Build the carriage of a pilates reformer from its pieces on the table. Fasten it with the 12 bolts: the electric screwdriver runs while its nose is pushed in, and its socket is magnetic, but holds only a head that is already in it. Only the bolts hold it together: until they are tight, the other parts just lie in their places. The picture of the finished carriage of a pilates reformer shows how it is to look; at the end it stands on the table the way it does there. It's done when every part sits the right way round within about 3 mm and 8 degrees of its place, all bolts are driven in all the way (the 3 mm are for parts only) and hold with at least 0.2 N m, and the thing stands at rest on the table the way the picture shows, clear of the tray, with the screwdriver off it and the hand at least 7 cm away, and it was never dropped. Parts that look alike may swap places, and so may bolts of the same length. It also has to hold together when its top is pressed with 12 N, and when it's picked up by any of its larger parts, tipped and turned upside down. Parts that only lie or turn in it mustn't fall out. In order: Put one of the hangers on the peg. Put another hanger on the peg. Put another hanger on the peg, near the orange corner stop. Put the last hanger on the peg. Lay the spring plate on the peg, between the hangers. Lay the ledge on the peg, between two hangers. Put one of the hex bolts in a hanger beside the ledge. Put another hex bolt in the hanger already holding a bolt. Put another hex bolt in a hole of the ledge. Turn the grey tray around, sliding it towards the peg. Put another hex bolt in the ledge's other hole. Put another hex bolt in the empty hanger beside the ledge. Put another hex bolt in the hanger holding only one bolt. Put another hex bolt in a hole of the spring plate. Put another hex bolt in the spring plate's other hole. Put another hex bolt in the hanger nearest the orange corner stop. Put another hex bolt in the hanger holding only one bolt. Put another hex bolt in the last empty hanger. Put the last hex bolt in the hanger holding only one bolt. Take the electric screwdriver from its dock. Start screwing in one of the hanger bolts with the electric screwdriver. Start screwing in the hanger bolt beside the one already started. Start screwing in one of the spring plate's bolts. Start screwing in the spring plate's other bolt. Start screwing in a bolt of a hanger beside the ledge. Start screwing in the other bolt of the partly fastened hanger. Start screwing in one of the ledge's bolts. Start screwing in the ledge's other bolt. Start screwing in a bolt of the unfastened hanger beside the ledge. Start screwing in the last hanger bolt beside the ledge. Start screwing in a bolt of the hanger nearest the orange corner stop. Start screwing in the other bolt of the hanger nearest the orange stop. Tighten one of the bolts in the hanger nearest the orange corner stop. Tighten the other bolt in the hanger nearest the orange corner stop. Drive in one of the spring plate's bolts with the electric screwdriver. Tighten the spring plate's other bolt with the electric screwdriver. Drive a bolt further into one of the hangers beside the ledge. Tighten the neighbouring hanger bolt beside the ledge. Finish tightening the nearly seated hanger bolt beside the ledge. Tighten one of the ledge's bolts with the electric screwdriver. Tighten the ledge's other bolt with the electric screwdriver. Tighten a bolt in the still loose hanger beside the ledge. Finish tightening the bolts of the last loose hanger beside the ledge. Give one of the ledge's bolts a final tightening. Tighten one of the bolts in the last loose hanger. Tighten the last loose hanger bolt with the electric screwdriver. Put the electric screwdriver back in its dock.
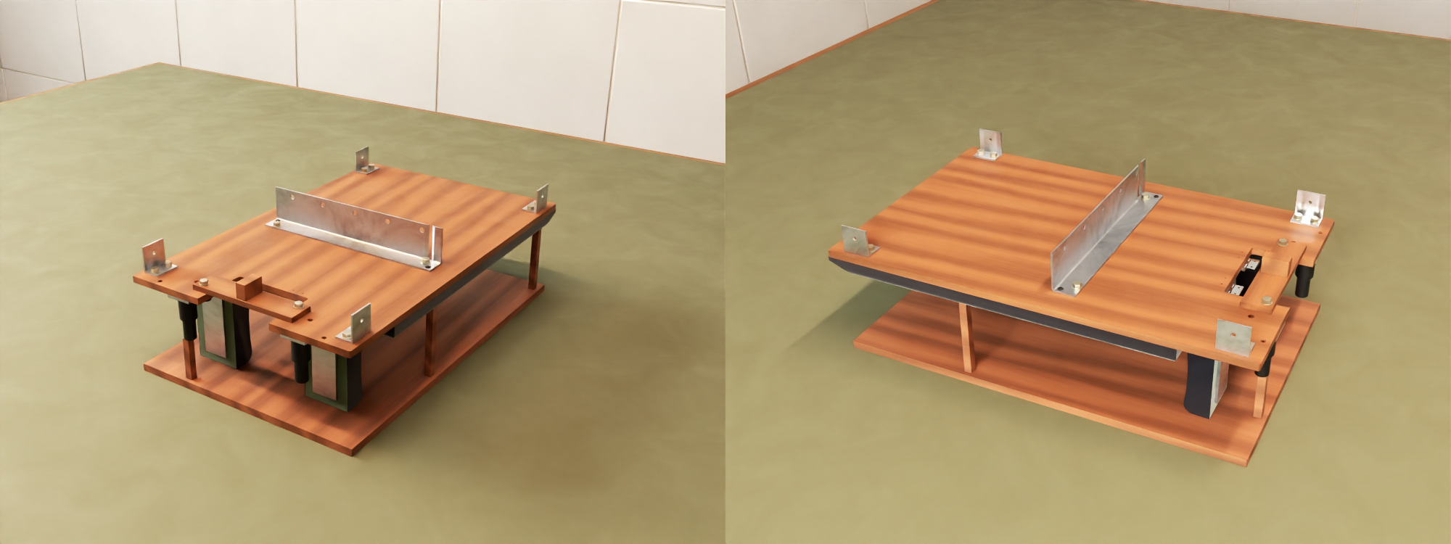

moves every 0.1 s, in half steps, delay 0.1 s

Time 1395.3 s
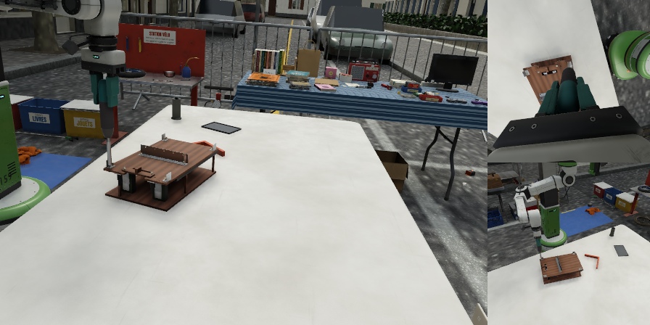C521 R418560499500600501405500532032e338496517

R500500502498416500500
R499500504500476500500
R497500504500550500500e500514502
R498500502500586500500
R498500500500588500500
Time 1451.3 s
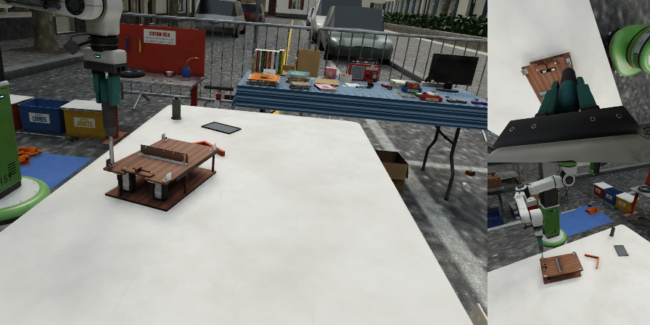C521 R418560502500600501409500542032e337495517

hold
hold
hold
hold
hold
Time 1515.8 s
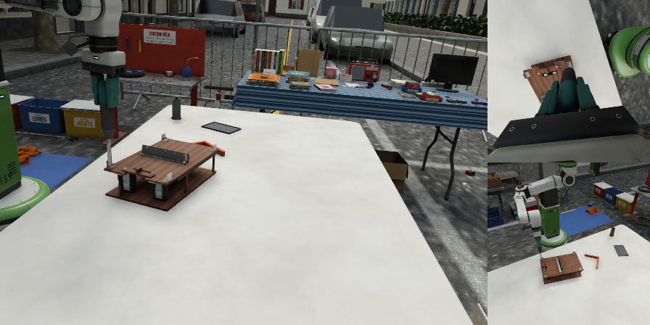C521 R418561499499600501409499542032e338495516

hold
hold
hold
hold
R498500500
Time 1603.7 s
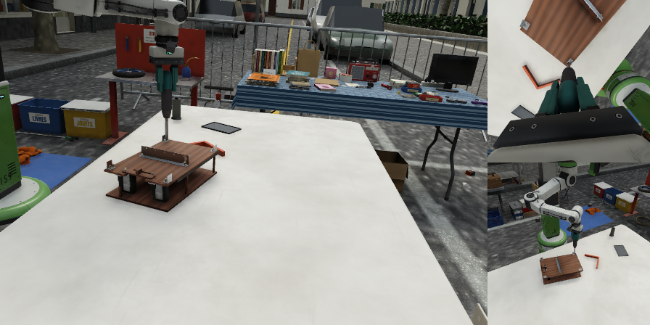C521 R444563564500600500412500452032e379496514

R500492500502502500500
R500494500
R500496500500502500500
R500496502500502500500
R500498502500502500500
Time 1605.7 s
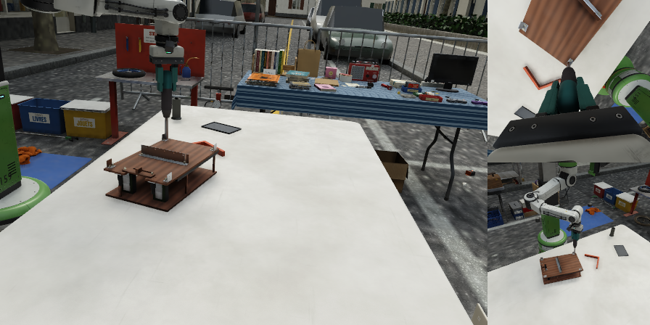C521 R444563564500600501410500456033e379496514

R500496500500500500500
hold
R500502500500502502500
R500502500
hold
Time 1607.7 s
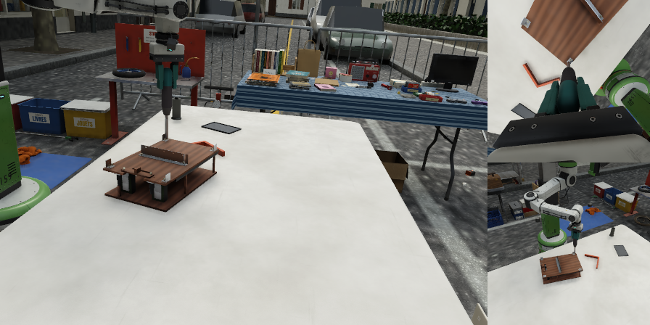C521 R444561564499600501413500451033e379494514

hold
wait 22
R500492500
R500484500
R500480500
R500478500
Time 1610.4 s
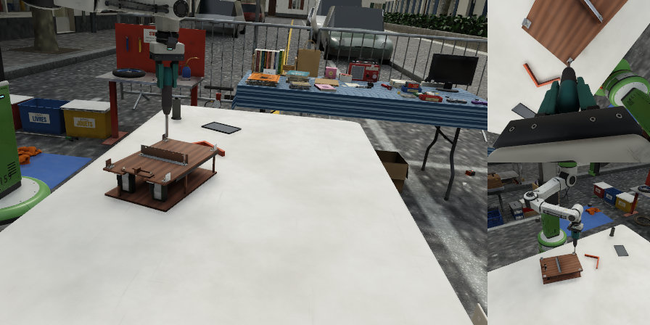C521 R444559564499600501413500451033e379494514

R496482501
R490488500
R486494498
R488496498
R492498499
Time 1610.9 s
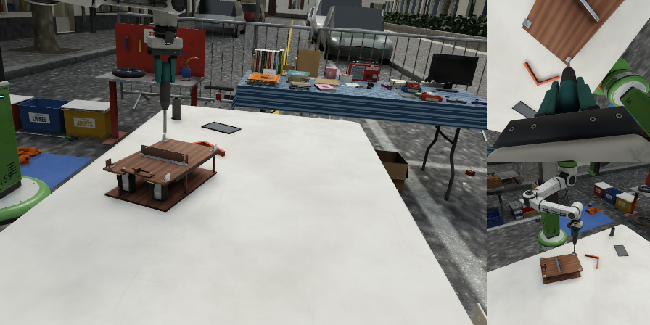C521 R442556564499600501413500451033e377492513

hold
hold
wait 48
R503498496
R512498488
R513502486
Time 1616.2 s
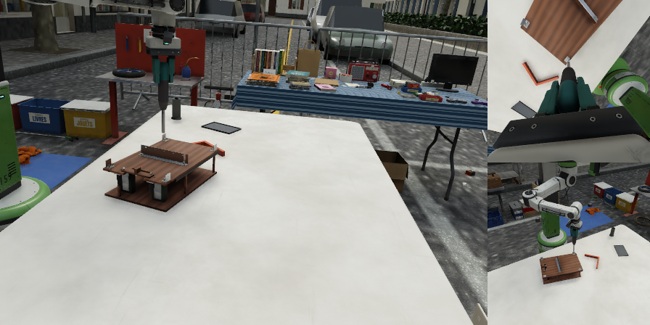C521 R442556563499600501413500451033e376492513

R507508493
R500512500
R498512502
R496510499
R498506500
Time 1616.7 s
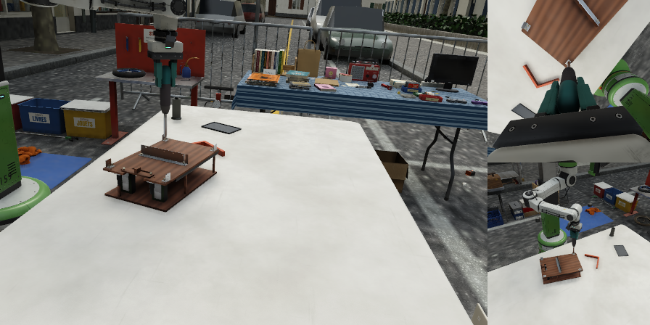C521 R443559562499600501413500451033e377493513

R500502500
R500500500
R498500500
R498500502
hold
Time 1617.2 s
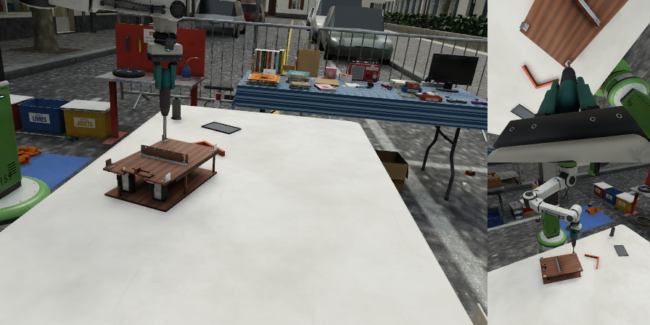C521 R443561561499600501413500451033e376494513

hold
hold
hold
hold
hold
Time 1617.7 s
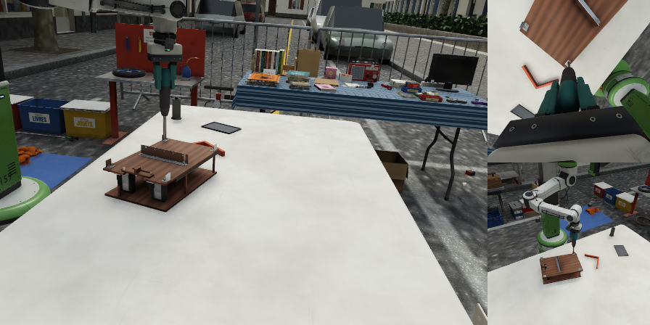C521 R443561562499600501413500451033e376494513

hold
hold
R502500500500528500500
R502500498500566500500
R502500498500586500500
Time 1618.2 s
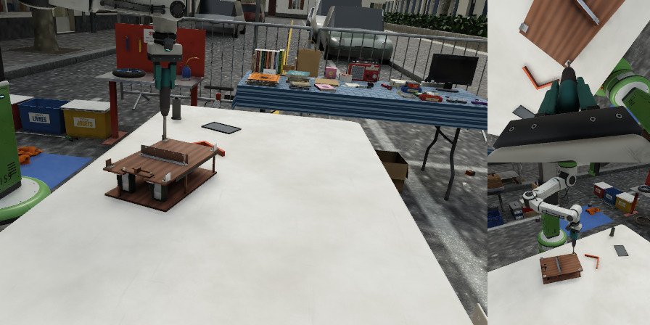C521 R443561562499600501412500453033e377494513

R500500500500588500500e493530505
R500500500500538500500
R498500500500464500500
R498500500500418500500
R498500500500408500500
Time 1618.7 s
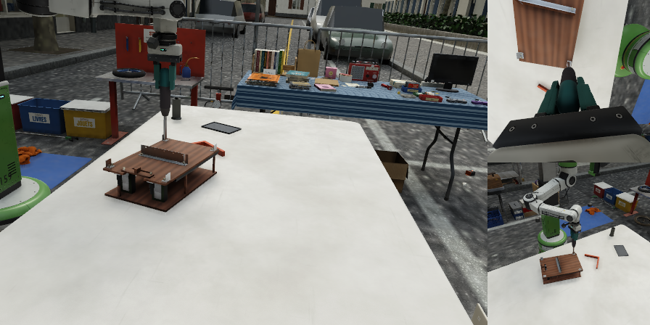C521 R443561561500600501400500496033e376498514

R498500498500408500500
R501500496500406500500
R502500498500406500500
R502500500500410500500
R500500500500464500500
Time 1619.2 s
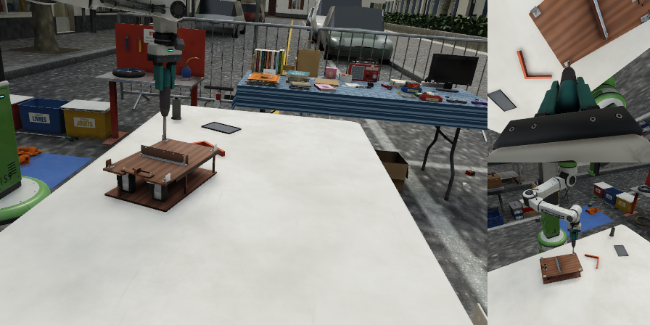C521 R443561561499600501439500420033e377491513

R498498500500538500500e496514501
R498498500498580500500
R500498502498590500500
R500500502500566500500
hold
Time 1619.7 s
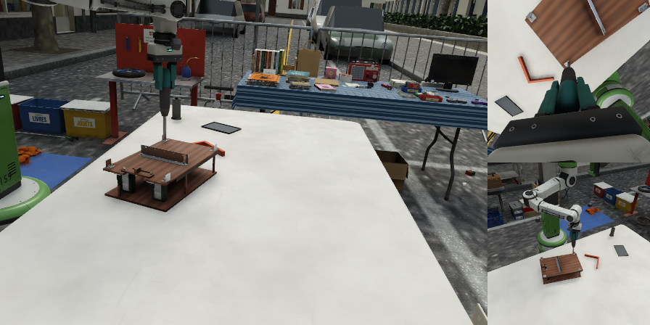C521 R443561561499600500420500441033e377493513

R500500500500506500500
hold
hold
hold
hold
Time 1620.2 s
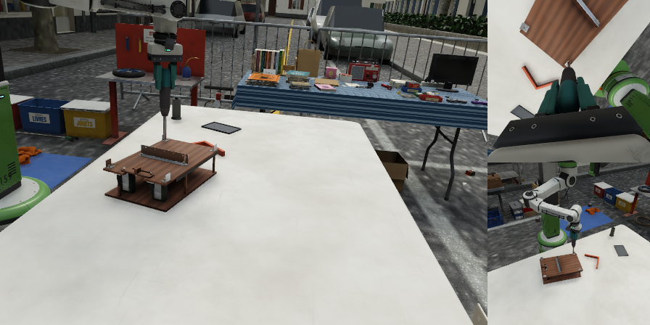C521 R443561561499600500413500451033e377493513

hold
R498498498
hold
hold
hold
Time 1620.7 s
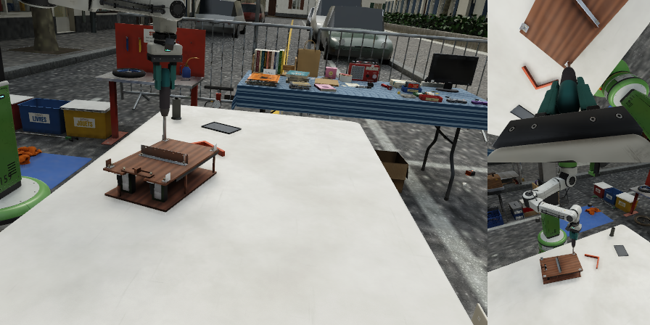C521 R443561561499600501413500451033e376493513

hold
hold
hold
hold
hold
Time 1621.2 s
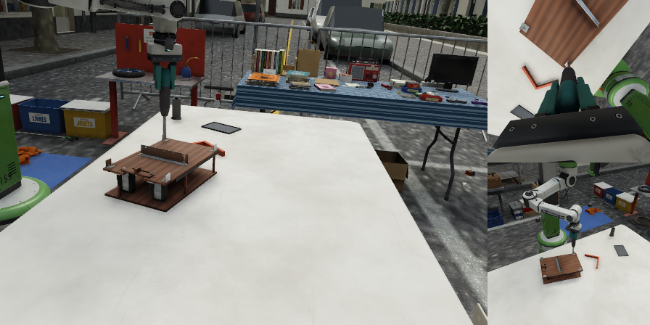C521 R443561561499600501413500451033e376493513

R501500504
R501498506
hold
R500498502
hold
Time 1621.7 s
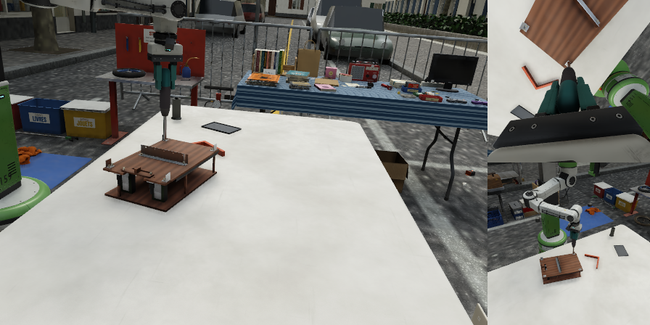C521 R443561561499600500413499451033e377493513

hold
hold
hold
R500498502502504500500
R500498502502534500500
R498500502502570500500e489526504
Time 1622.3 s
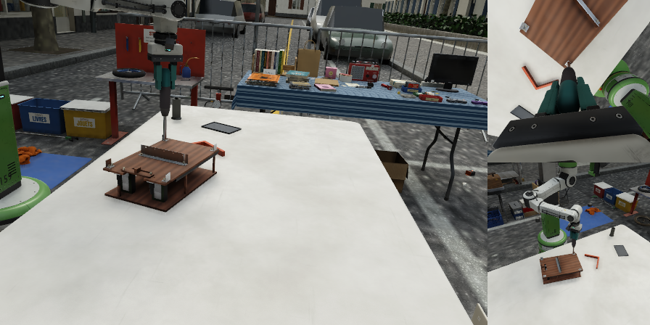C521 R443561561499600500412499452033e377493513

R498500500502588498500
R498500500502584498500
R500500498502524500500
R500500498502452500500
R502500498502414500500
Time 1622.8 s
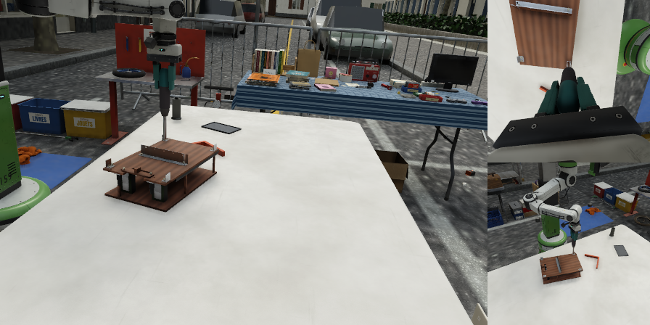C521 R443561561500600500400500506033e375498514

R502500500500408500500
R502500502500408500500
R500500502500406498500
R500500500500406500500
R498498500500416500500e504488499
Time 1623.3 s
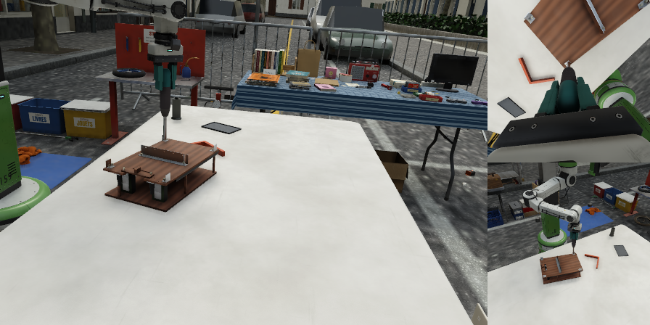C521 R443561561499600501429500430033e378491513

R498498500500478500500
R498500498500550500500
R498500498500584500500
R500500500500588500500
R500500500500558500500
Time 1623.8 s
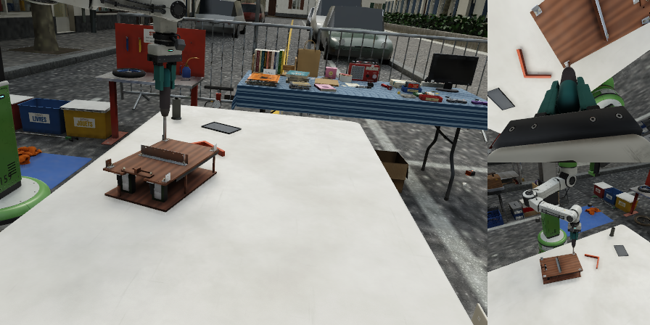C521 R443561561499600501435500424033e377492513

R500500500500522500500
hold
hold
hold
hold
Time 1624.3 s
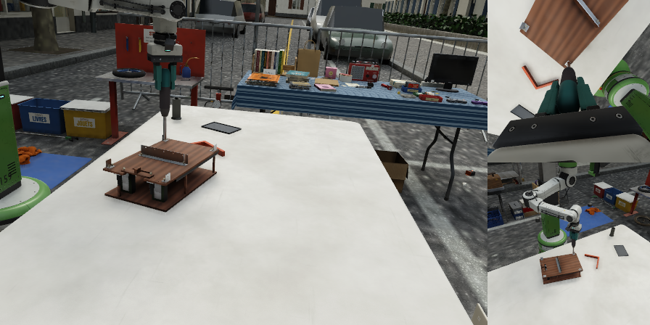C521 R443561561499600501413500451033e376493513

hold
hold
R500500498
R498500498
hold
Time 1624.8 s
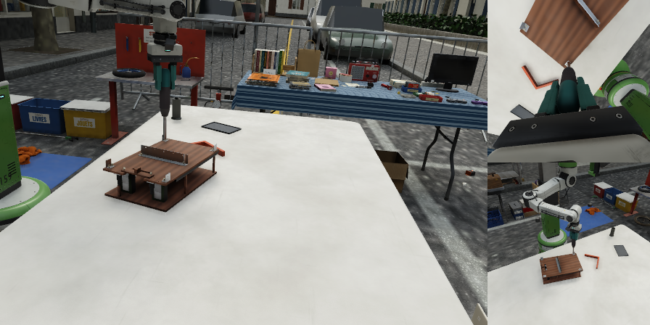C521 R443561561499600501413500451033e376493513

hold
hold
hold
hold
hold
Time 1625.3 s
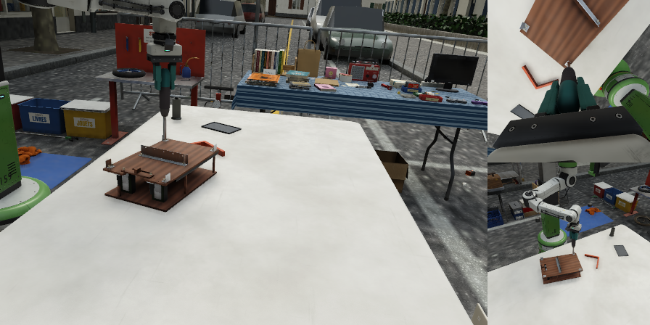C521 R443561561500600501413500451033e376493513

hold
R502500502
R501500504
R501500504
hold
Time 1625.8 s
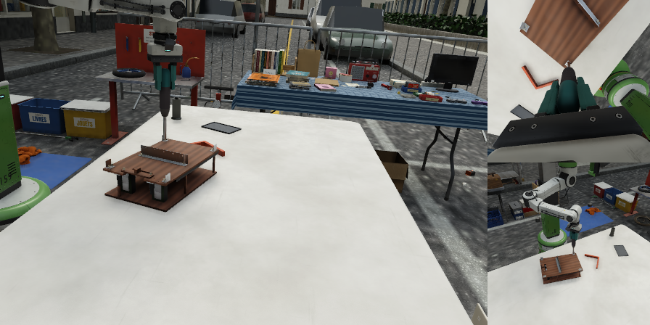C521 R443561561499600501413500451033e377493513

hold
hold
hold
hold
hold
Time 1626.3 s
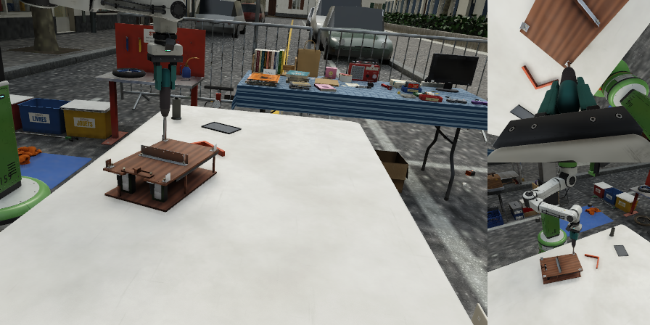C521 R443561561499600500413500451033e377493513

R502500502
R501500504
R501500504
hold
hold
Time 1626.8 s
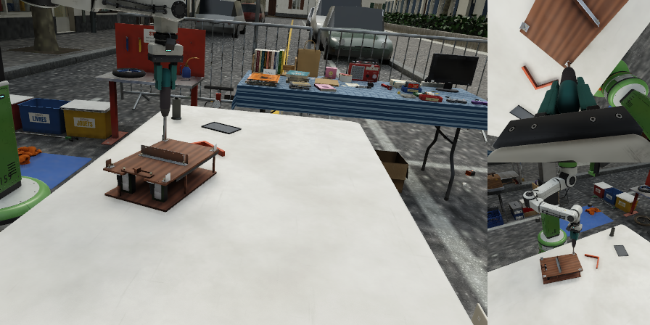C521 R443561562499600500413499451033e378493513

hold
hold
hold
hold
hold
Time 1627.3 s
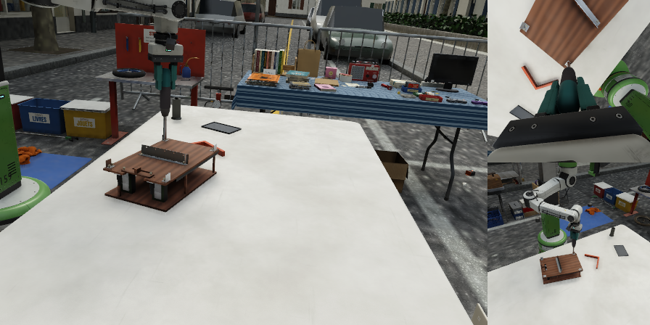C521 R443561562499600500413499451033e378493513

R500502498
R498504498
R498510500
R498512500
R500506500
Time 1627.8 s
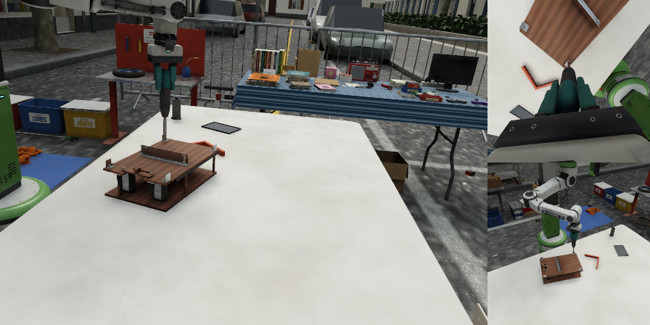C521 R443561561499600500413500451033e377494513

R500500500
R500492502
R500490502
hold
hold
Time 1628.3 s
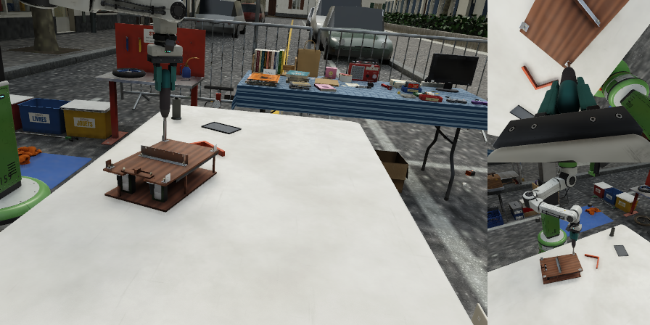C521 R443562561499600500413500451033e377494513

hold
hold
hold
hold
hold
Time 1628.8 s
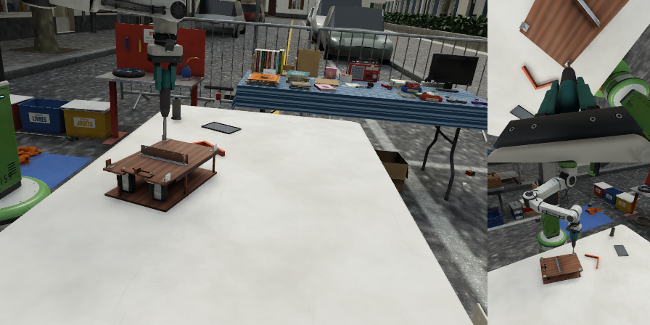C521 R443561561499600500413500451033e377493513

hold
hold
hold
R500496500
R500500500
